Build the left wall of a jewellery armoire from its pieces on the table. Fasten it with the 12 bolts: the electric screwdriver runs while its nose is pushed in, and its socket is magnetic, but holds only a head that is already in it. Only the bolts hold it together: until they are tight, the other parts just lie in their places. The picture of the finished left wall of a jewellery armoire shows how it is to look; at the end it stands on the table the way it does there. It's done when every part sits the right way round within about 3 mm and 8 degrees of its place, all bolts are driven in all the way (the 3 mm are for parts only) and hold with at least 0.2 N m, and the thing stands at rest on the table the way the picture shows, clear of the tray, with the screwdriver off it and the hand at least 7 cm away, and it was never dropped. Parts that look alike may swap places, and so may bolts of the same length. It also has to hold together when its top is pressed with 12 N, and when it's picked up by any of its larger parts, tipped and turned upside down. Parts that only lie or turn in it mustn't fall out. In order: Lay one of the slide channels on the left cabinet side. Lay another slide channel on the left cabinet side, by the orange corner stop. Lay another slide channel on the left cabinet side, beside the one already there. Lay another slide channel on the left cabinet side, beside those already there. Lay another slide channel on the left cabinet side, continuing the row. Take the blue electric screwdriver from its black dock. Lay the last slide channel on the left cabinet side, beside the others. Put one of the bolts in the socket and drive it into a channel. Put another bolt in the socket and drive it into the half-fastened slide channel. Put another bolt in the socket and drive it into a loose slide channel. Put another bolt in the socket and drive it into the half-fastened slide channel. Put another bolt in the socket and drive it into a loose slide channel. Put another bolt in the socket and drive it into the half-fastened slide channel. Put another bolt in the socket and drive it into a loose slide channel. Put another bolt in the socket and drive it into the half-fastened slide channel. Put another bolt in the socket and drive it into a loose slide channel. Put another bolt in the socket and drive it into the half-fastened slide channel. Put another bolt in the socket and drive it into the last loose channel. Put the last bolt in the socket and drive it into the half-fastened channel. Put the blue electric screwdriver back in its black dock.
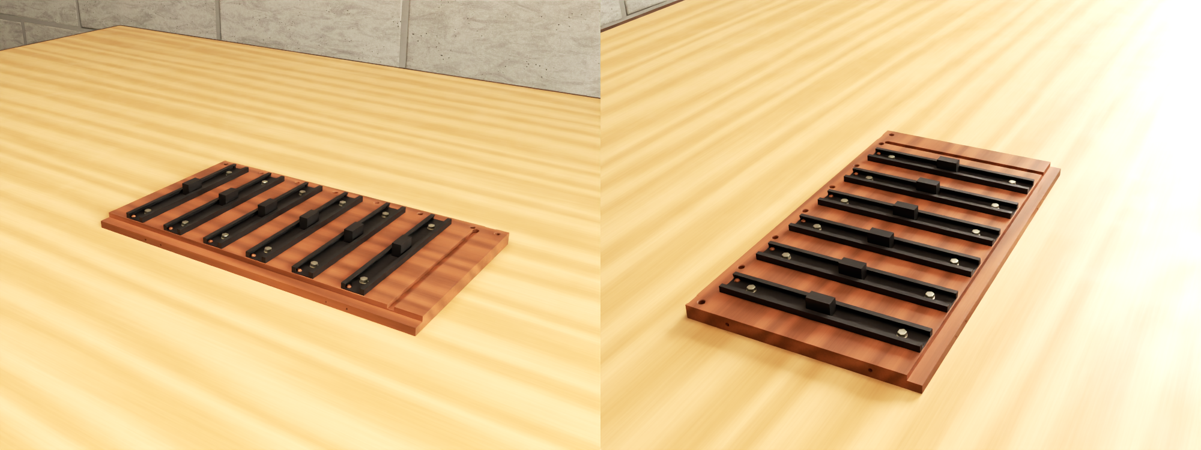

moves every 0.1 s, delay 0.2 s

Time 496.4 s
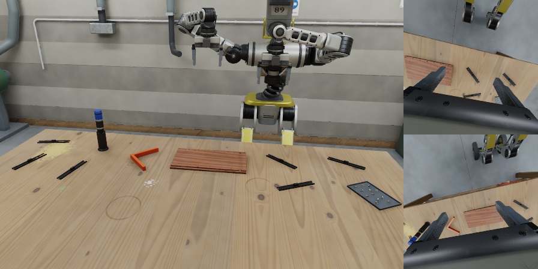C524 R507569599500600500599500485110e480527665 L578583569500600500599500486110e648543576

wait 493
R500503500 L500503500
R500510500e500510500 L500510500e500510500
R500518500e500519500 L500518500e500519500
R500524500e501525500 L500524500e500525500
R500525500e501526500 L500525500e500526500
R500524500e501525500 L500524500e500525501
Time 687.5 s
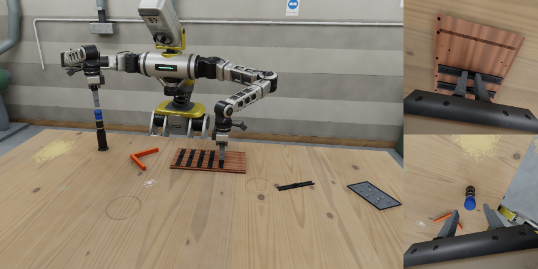C524 R386604558500600500463500593056e342566613 L522653528499600500487500401017e574582576

L499501499
L500501499
L501500499
L501501500
L500501501
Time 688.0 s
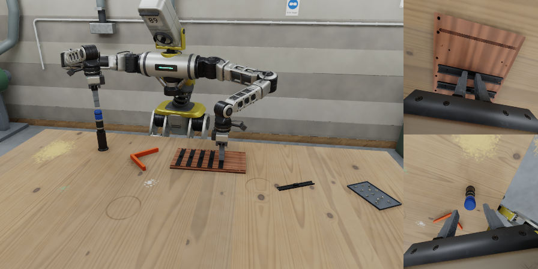C524 R386604558500600500463500593056e342566613 L522653528500600500487500401017e574583576

hold
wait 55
L500501501500500500515
R500502500 L500501501500500500513
R500505500
R500511499 L500496499
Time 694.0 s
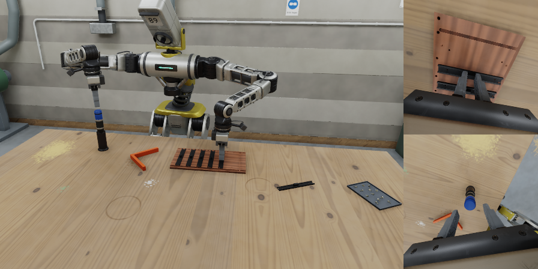C524 R386604558500600500463500593056e342566613 L522654528500600500487500401024e574583576

R501518499 L500489499
R501525500 L500477499
R500531500 L500465499
R500534500 L499456500
R500535500 L500450500
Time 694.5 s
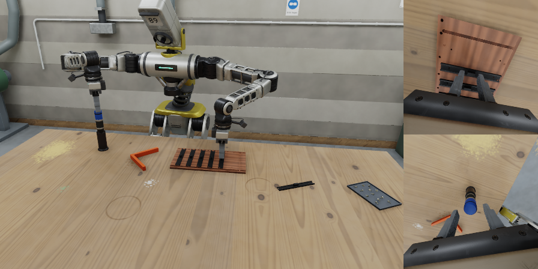C524 R386611558500600500463500593056e342569613 L522649528500600500487500401030e574581577

R500531501 L500448500
R499525501 L500449500
R500516500 L500449500
R500508499 L501449500e495486494
R501503499 L500452500500500499500
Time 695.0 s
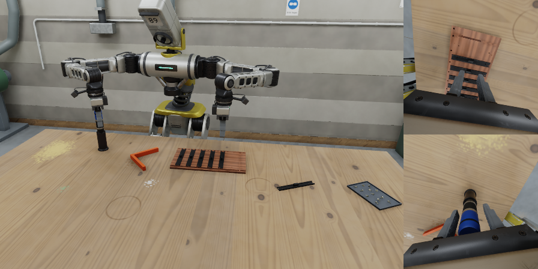C524 R386628558500600500463500593056e341576614 L522623528499600500487500401030e575576577

R500501500500500500460 L500457499
R500501500500500500460 L500468500
R500500500500500500460 L500479500
R500500501500500501490 L500490500
R500500501500500500490
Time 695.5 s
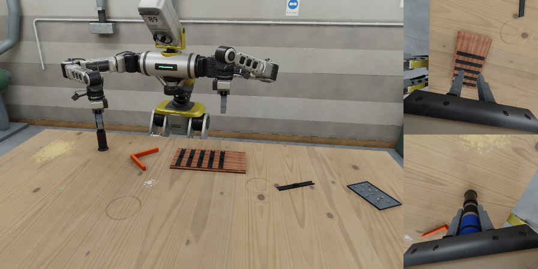C524 R386630558501600500463501593031e341577614 L522599528500600500487500401030e572570573

R500500501501500500490
hold
hold
hold
hold
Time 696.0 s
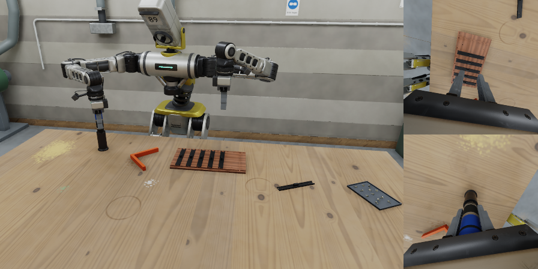C524 R386630558500600500463501593031e341577614 L522597528500600500487500401030e572570573

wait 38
R500499501
R500496501
R500489501
R500479501
R500470499
R500464499
R500460499
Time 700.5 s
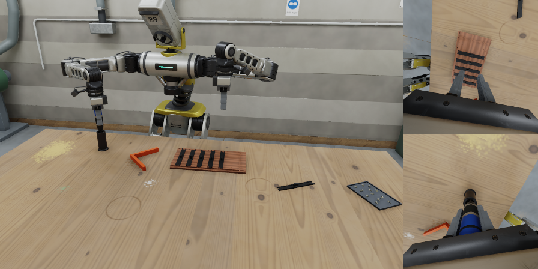C524 R386624558500600500463500593031e341575614 L522597528500600500487500401030e572570573

R500460500
R500461500500501500500
R500464499500503500500
R500468499500504500500e504480499
R500476500500505500500 Le500498501
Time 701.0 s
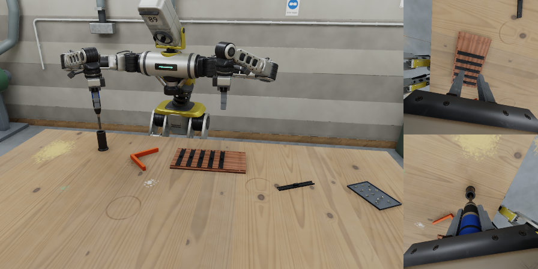C524 R386604558500600500464500593031e342568613 L522597528500600500487500401030e572570573

R500484500500504500500e502486502
R500493500500502500500 L500499500
hold
R500500500
hold
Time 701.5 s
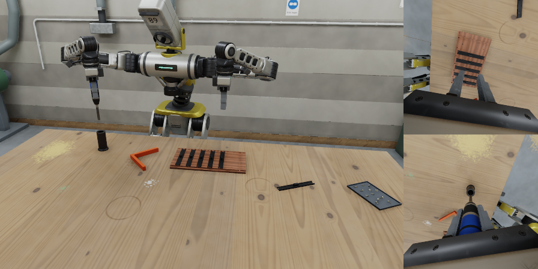C524 R386595558500600500470500595031e344560612 L522597528500600500487500401030e572569573

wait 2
R499499501 L499500499 B500500496
R497499503500501500500 L496500498500501500500 B500500489
R493499506500502500500 L491500496500502500500 B500500481
R491499509500503500500 L487500495500503500500 B500500474
R490499510500503500500 L485500495500503500500 B500500466
